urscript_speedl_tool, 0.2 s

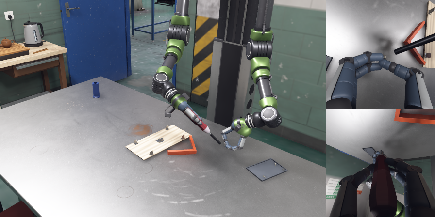R 162 658 1152, 71 69 -14, -9 29 95, 19, tips 0 -18 144, 12 19 146, -12 17 146. L 294 777 1129, -53 84 -15, -67 -30 68, 0, tips 0 5 128, 12 -4 130, -12 -3 130. Base. Camera 836, 1 46 89, 100 -2 0

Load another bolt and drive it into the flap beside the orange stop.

speedl(in_tool([-0.006, 0.000, 0.007, 0.00, 0.00, 0.00]), a=5) # right
rq_move(247) # right
set_thumb([0.000, 0.000, 0.000]) # right
set_index([0.000, 0.000, 0.000]) # right
set_middle([0.000, 0.000, 0.000]) # right
speedl(in_tool([0.004, 0.000, 0.003, 0.00, 0.00, 0.00]), a=5) # left
rq_move(255) # left
set_thumb([0.000, 0.000, 0.000]) # left
set_index([0.000, 0.000, 0.000]) # left
set_middle([0.000, 0.000, 0.000]) # left
set_base([0.000, 0.000, 0.00])
